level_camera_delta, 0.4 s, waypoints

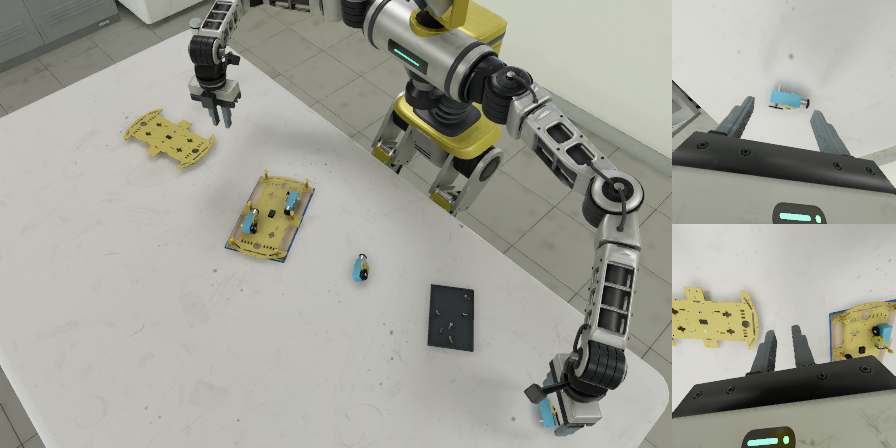R -297 926 1012, -1 100 0, 96 1 -29, 22. L 397 998 317, 0 100 1, 0 -1 100, 79. Base. Camera 1822, -1 80 60, 100 1 0

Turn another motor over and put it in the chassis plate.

L499546511502499500495 B500500500
